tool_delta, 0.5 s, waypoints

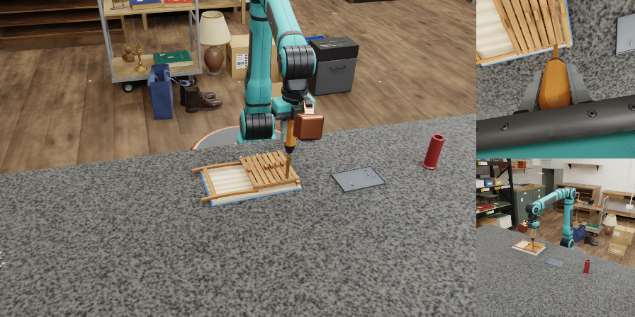R 152 663 1030, 0 100 0, 96 0 28, 31. Base. Camera 855, 0 58 81, 100 0 0

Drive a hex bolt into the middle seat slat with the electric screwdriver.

R501500500500500501490 B500500500
